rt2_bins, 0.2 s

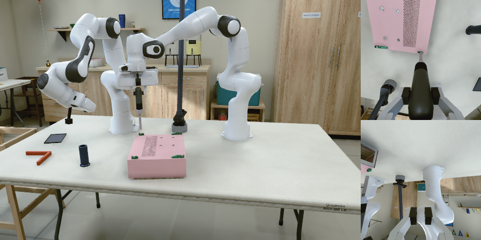R 431 -399 240, -72 26 -64, -34 -94 0, 12. L 372 -138 324, 2 1 -100, 33 -94 -1, 32. Camera 1748 316 617, -94 -17 -29, -17 99 -1

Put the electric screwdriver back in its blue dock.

0 128 128 128 128 128 128 216 134 133 136 128 128 105 254
